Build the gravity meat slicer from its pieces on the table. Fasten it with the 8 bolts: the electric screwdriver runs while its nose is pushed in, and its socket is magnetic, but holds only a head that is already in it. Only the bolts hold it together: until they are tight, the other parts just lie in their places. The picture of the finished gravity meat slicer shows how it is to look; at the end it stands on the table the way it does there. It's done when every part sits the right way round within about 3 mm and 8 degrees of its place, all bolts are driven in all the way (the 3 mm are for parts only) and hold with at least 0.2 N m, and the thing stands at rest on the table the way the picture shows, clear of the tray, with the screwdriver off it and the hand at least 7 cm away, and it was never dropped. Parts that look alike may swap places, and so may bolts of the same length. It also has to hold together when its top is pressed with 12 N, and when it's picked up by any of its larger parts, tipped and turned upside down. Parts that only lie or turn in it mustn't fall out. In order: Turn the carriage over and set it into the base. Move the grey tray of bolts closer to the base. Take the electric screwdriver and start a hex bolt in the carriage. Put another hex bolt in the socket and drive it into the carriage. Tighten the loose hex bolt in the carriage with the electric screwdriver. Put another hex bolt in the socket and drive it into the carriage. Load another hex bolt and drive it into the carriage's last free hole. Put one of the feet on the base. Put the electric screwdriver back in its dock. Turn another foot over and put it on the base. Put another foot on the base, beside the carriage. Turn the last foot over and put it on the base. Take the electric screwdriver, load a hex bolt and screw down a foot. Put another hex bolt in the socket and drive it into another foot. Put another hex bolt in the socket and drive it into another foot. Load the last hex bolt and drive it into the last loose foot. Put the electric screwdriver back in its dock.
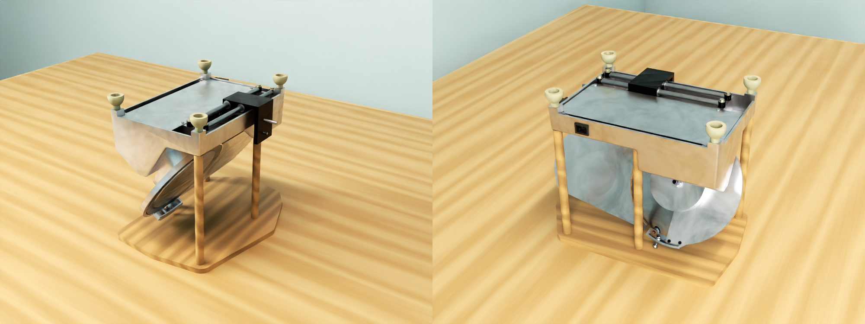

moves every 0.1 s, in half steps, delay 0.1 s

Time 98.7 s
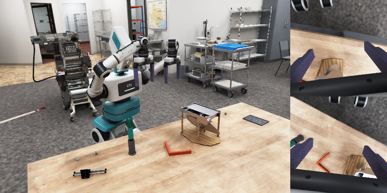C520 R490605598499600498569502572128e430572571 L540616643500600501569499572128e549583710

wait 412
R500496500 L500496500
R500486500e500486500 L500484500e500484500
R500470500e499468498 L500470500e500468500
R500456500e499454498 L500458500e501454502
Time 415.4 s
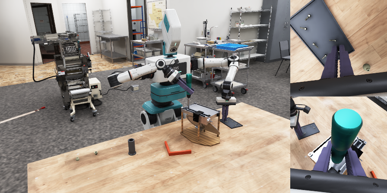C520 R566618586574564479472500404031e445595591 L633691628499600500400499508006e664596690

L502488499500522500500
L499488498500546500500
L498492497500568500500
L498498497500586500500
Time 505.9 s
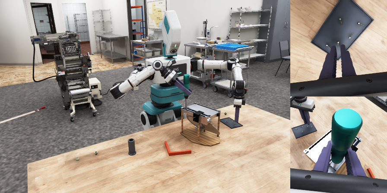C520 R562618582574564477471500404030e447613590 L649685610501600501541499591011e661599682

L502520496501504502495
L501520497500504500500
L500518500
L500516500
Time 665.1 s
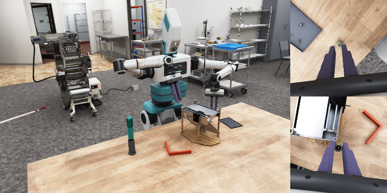C520 R546633589525593472425501434019e455573591 L618680646499600500405499532016e667607702

R504504507
R501504502
hold
hold
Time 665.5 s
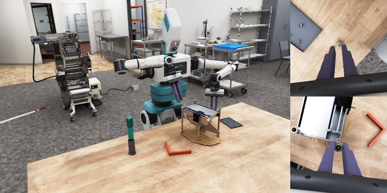C520 R547634591527592473427501431019e456573590 L618680646499600500405499532016e667606701

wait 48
R501502497 L500504500
R506508494502500499500 L500512500
R512512488503500498500 L497520499
R517516482504500495500 L496526500
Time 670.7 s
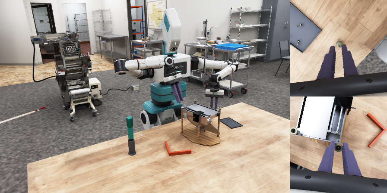C520 R548635590527593474427502431019e456574590 L618682646499600500405499532016e667607701

R516518483 L496526500e499504498
R512516488502500496500 L497522499
R506514494 L497516499
R501514497 L500510500
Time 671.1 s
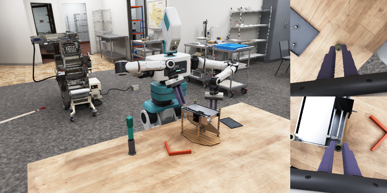C520 R551639586529592476427505432019e457575588 L617687646499600500405499532016e666608700

R500510500 L500504500498500501484
R501508502
R500506500500500500514
R500502500500500500510
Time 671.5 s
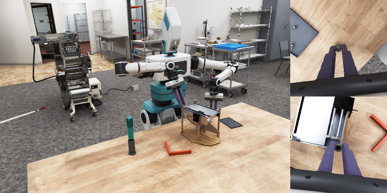C520 R551641586530592476427505431019e457577588 L617688646499600499405499532011e666609701

hold
hold
hold
hold
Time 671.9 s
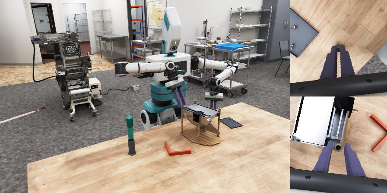C520 R551641586530592476427505432029e457577588 L617688646499600500405499532008e666609701

hold
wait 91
R500498500 L500496500
R500492500 L501488502
R500480500501500497500 L502474499500502500500
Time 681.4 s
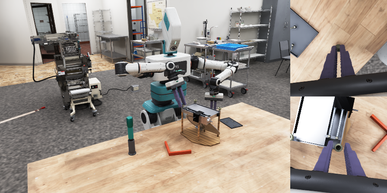C520 R551641586530592476427505432029e457577588 L617688646499600499405499532008e666609701

R503466501502500496500 L499458494498506504500
R509460504509502488500 L490442487494516509500
R521456508518504472500 L479434477484532517500
R533456513528504457500 L469430465473550521500
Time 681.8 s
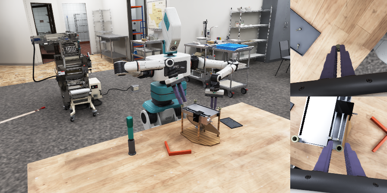C520 R552635587532592477427509432029e455576589 L617681645497600498406498535008e667606703

R547458516539506446500 L461428456463564525500
R553458517548506436500 L458426451453572526500
R553456517553504433500e440560529 L458422446446572523500
R551452518554502432500 L458420446440570520500e500496542
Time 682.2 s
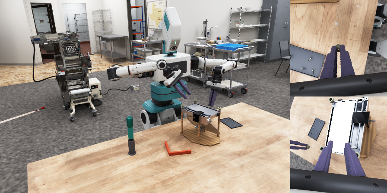C520 R561625590566575500438555445029e442586593 L609663635473594478434499575008e668603712

R550448517556500433500 L461422447435566516500
R545448512553498437500 L462420446429560510500
R538454512550496444500 L461422447424556506500
R529464508540496454500 L462420448420550504500
